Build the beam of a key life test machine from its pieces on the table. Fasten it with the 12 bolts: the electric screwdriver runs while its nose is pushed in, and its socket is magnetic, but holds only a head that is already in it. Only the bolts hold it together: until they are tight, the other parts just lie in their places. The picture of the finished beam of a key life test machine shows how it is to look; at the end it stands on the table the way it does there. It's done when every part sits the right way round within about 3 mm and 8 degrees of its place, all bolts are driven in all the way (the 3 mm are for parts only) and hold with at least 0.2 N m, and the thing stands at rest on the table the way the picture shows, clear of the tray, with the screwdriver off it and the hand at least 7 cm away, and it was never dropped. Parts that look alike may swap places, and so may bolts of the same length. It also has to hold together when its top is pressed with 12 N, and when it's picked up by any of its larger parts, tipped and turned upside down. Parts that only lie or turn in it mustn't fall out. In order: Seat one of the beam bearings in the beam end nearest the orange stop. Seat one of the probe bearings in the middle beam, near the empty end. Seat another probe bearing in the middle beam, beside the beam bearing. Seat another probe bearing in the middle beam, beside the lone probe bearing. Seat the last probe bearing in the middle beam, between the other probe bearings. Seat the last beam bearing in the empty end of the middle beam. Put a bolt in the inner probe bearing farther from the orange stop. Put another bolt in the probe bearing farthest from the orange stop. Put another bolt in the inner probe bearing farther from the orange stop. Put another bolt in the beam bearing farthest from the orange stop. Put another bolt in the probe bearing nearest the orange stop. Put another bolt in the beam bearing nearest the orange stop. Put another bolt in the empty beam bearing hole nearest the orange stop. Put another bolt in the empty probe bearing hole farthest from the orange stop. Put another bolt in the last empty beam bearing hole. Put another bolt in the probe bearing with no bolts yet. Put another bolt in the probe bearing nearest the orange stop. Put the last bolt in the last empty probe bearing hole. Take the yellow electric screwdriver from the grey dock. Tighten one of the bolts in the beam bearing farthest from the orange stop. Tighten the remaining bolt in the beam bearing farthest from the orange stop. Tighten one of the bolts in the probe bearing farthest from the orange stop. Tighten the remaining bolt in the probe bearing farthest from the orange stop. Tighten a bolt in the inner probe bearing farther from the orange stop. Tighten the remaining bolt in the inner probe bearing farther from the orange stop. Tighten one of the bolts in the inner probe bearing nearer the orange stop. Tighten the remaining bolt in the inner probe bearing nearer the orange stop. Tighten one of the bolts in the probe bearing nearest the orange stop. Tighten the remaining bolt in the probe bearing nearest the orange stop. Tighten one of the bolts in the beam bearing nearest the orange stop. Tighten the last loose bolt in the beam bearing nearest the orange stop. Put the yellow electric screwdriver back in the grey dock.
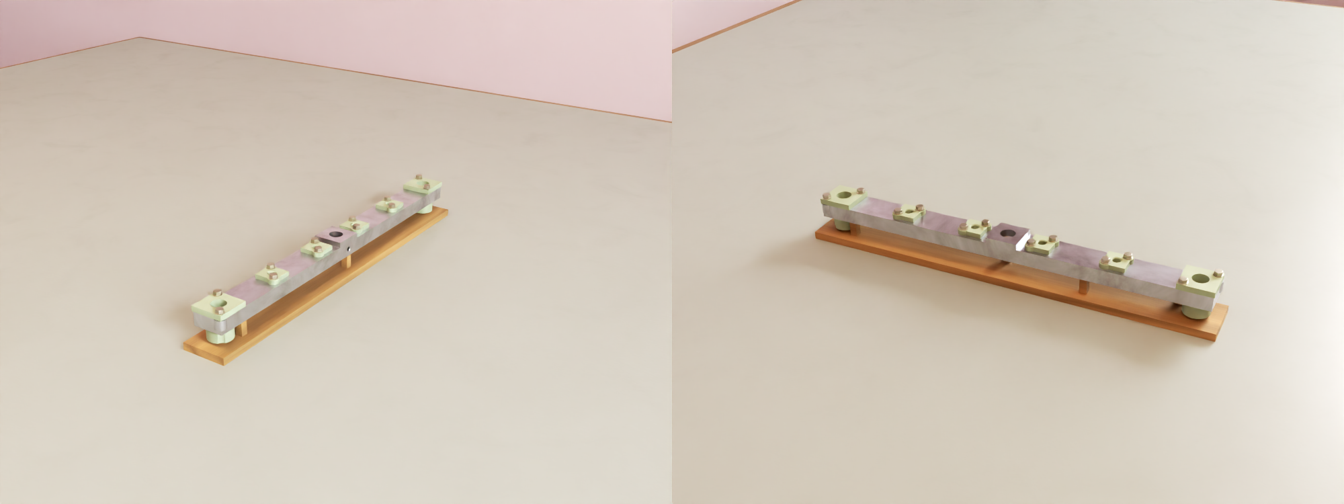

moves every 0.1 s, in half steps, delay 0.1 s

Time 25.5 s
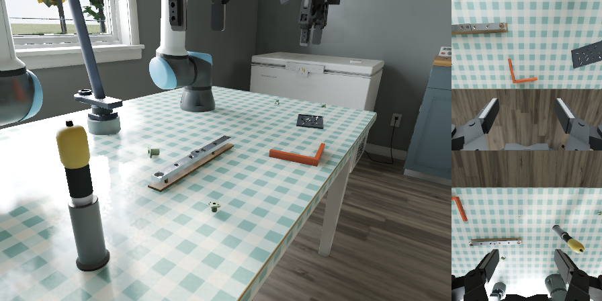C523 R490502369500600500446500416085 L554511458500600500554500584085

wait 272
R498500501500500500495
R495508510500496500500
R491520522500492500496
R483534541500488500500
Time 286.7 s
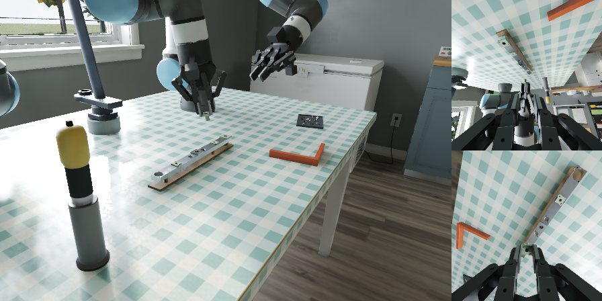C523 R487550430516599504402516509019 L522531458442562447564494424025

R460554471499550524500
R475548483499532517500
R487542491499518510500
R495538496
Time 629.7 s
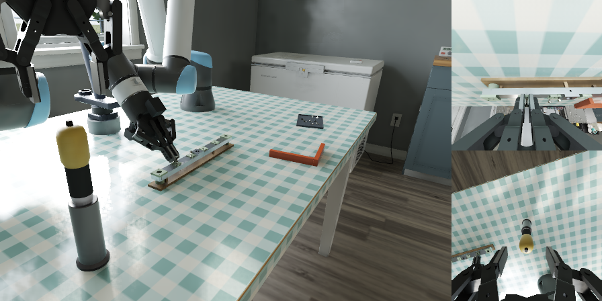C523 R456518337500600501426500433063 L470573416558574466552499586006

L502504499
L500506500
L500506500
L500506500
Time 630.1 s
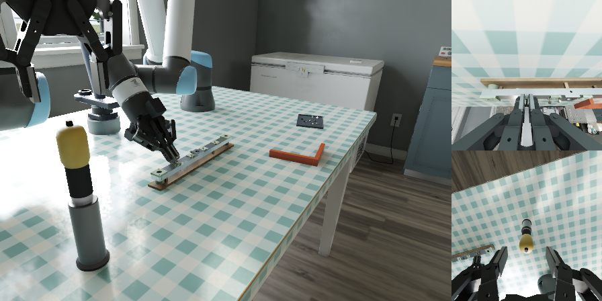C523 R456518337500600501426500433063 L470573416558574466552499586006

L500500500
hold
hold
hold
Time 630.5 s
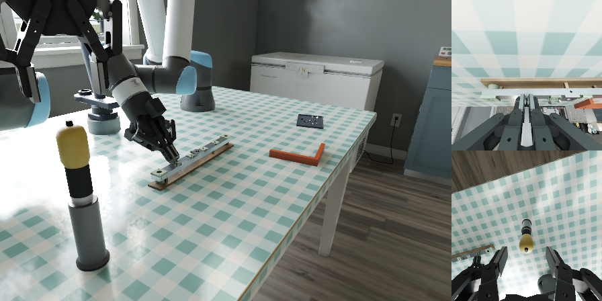C523 R456518337500600501426500433063 L470573416558574466552499586006

hold
hold
hold
hold
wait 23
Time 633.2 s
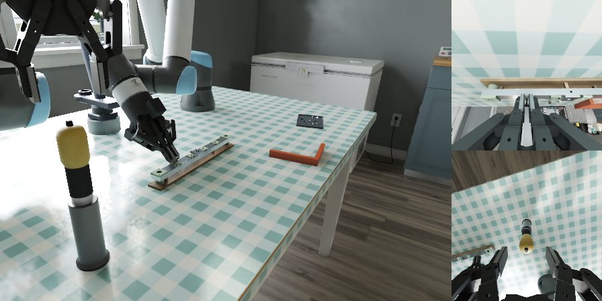C523 R456518337500600501426500433063 L470573416558574466552499586006

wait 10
L500498500
hold
L500500500
L500502500
L500504500
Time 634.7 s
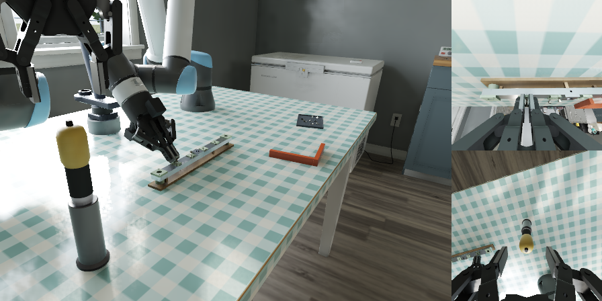C523 R456518337500600501426500433063 L470573416558574466552499586006

L500504500
L500506500
L500510500
L500500500
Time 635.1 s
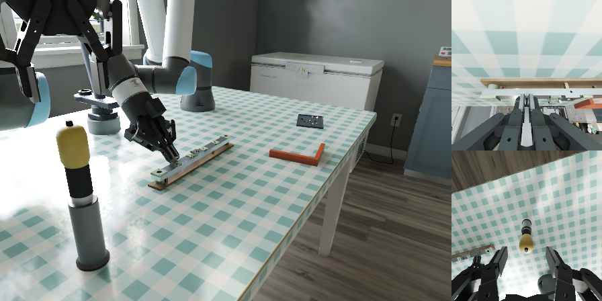C523 R456518337500600501426500433063 L470573416558574465552499586006

hold
hold
hold
hold
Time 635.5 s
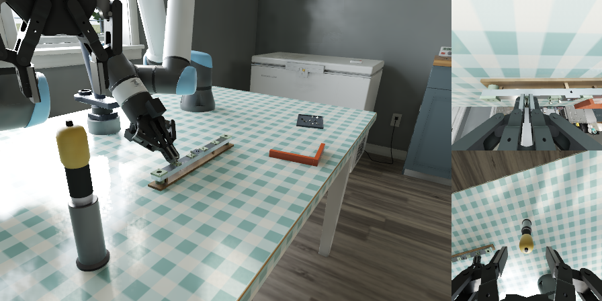C523 R456518337500600501426500433063 L470573416558574466552499586006

hold
hold
hold
hold
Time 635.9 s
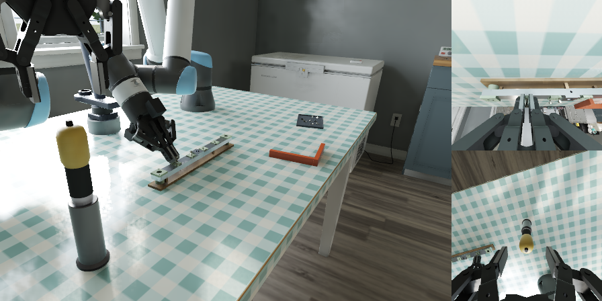C523 R456518337500600501426500433063 L470573416558574466552499586006

hold
hold
hold
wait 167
L500496500
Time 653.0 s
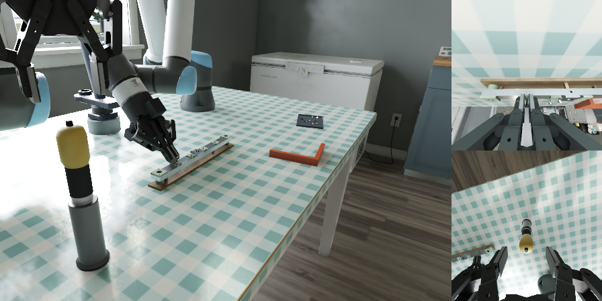C523 R456518337500600501426500433063 L470573416558574466552499586006

L500492500
L498482501
L497474502502498503500
L490472506507496515500
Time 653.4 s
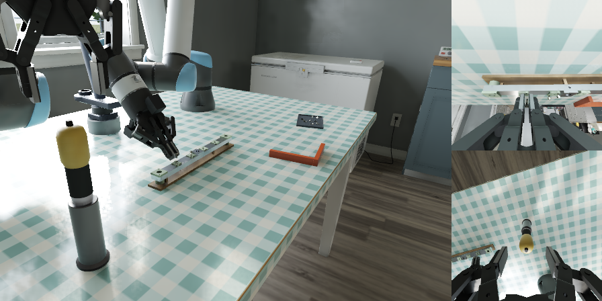C523 R456518337500600501426500433063 L469570417558574466552499586006

L481476514510494527500
L471486521516492544500
L462496526523488559500
L455500530527486566500
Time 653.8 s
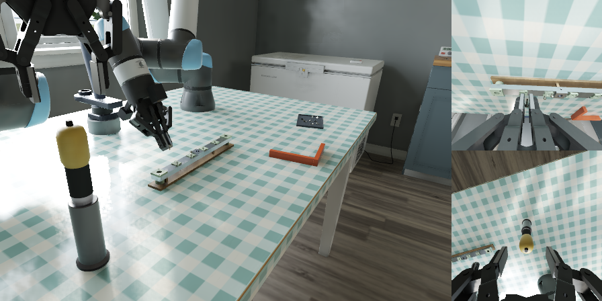C523 R456518337500600501426500433063 L463567421533592479545504589006

L453502530527486566500
L454502529526486568500
L455502530527486570500
L455500530527486570500
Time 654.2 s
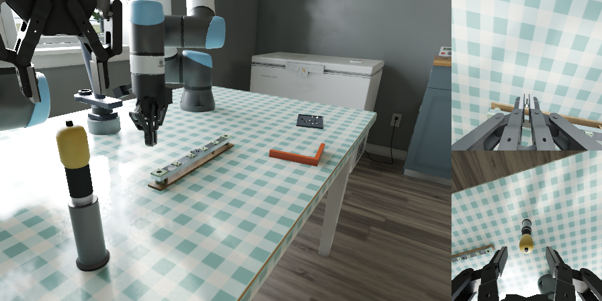C523 R456518337500600501426500433063 L454567427493600497535506594006

L456500528526486568500
L463506521523488559500
L472516515517490546500
L482530509512494530500
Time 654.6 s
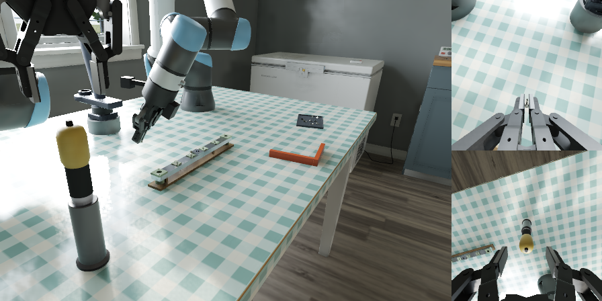C523 R456518337500600501426500433063 L445569433447584511523501597006

L492538505
L497532502501500506500
L498520501
L499510503500500500500
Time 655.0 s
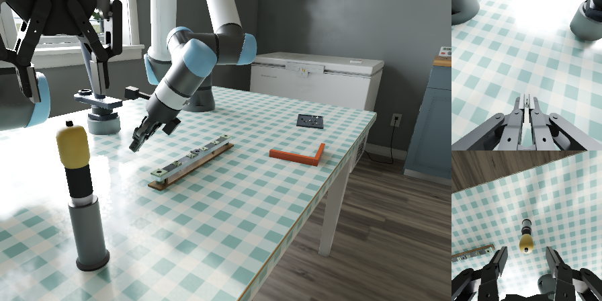C523 R456518337500600501426500433063 L444575433441580513522500598006

hold
L500500500
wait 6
L500504500
L500508500
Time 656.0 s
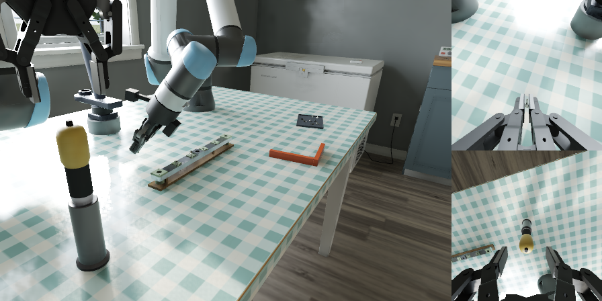C523 R456518337500600501426500433063 L443575433441580513522500598006

L500508500
L499508498
L499508498
L500508500
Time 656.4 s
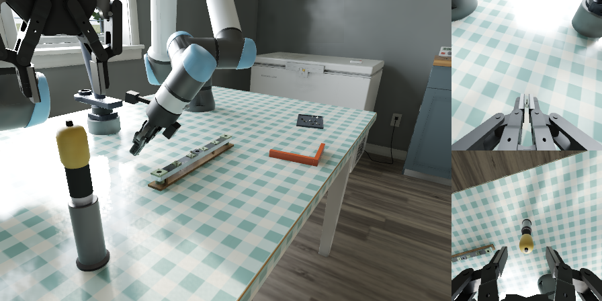C523 R456518337500600501426500433063 L443577433441580513522500598006

L500506500
L500504500
L500504500
L500506500
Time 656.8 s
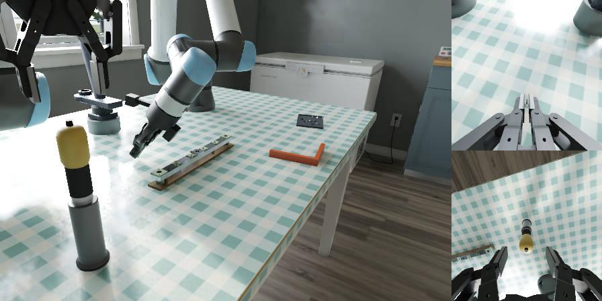C523 R456518337500600501426500433063 L443578433441580513522500598006

L500506500
L500506500
L499506498
L499504498
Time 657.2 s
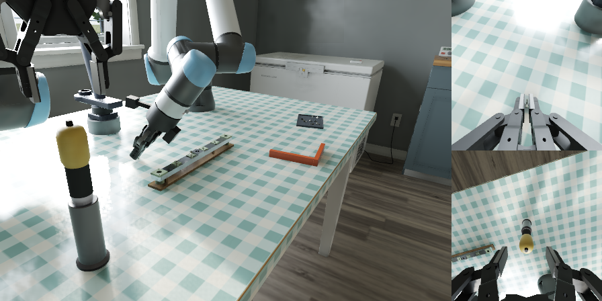C523 R456518337500600501426500433063 L443580433441580513522500598006

L500500500
hold
hold
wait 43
L499500498500500500505
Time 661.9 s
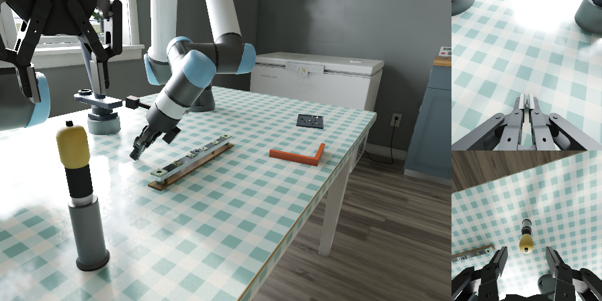C523 R456518337500600501426500433063 L443580433441580513522500598006

hold
hold
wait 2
L500496500
L498492501501500502500
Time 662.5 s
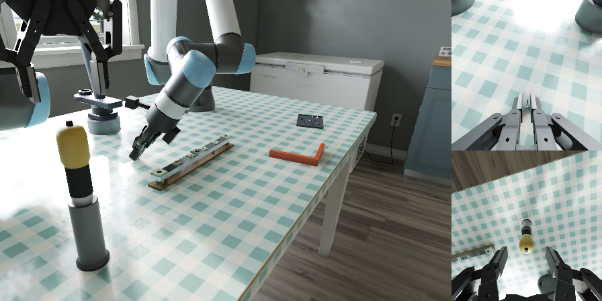C523 R456518337500600501426500433063 L443580433441580513522500598011

L501486502501500506500
L503482501503500517500
L507484500507500531500
L509492499510500539500
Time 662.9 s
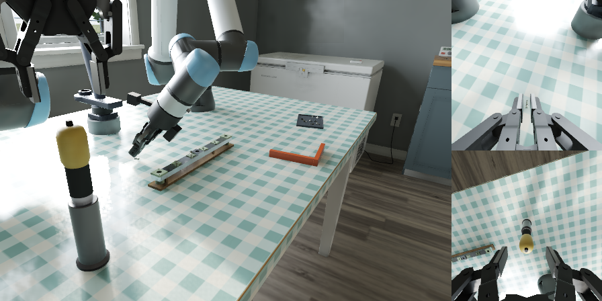C523 R456518337500600501426500433063 L443577433437576514522501598011

L510498496507500533500
L507502496505500523500
L503504498
hold
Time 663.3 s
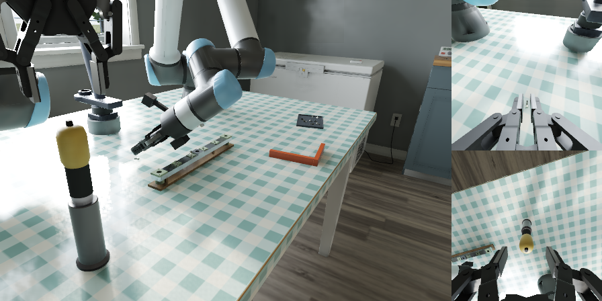C523 R456518337500600500426500433063 L445576433421559517522501598011

L500502500
hold
hold
hold
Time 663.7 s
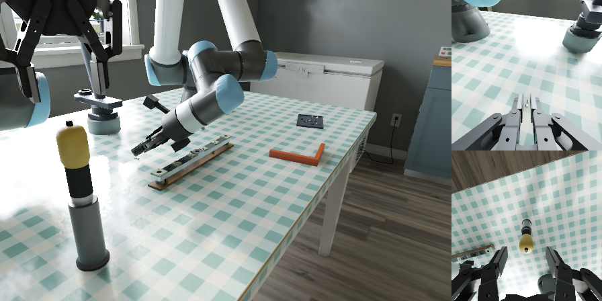C523 R456518337500600501426500433063 L445577433421558518522500598011

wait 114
L500506500
L501510502
L501512502
L500510500
L500508500
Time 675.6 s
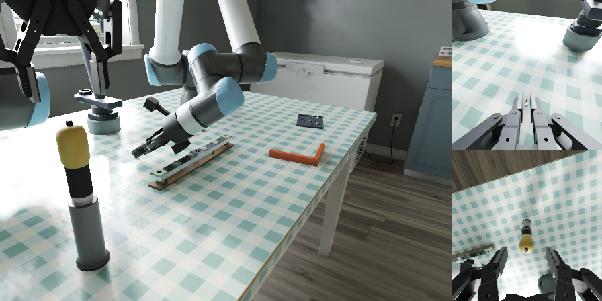C523 R456518337500600501426500433063 L445578433420558518522500598011

L500508500
L500508500
L500506500
L500500500
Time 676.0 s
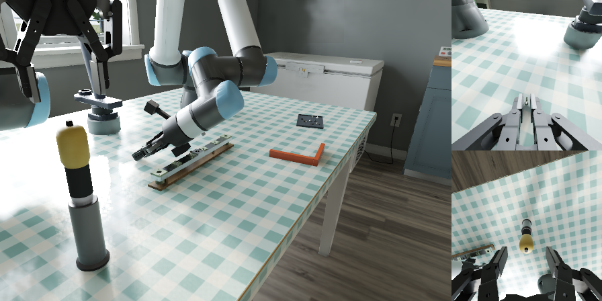C523 R456518337500600501426500433063 L445580433420558518522500598011

hold
hold
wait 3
L500500500500500500489
hold
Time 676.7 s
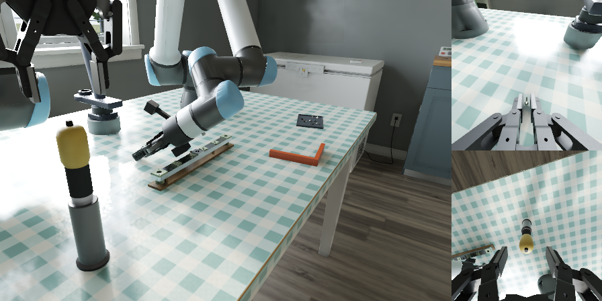C523 R456518337500600501426500433063 L445580433420558518522500598011

hold
hold
hold
L500496500
L500490500
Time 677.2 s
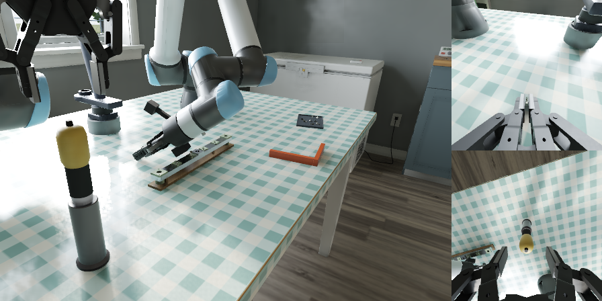C523 R456518337500600501426500433063 L445580433420558518522500598006

L500484500
L498484501
L498490501
L500496500
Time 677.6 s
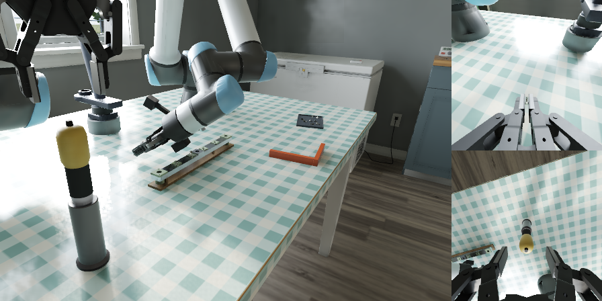C523 R456518337500600501426500433063 L445577433421558518522500598006

hold
hold
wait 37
L500496500
L501488497
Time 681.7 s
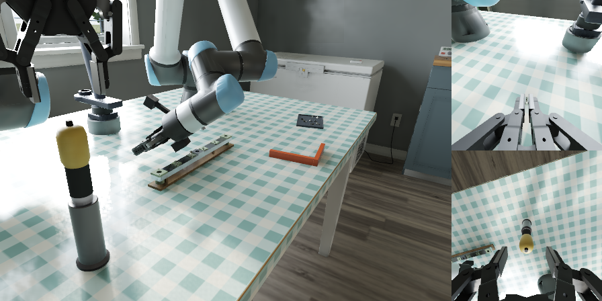C523 R456518337500600501426500433063 L445577433420558518522500598006

L505474492
L507460489499502498500
L513456483493504488500
L517466475486508474500
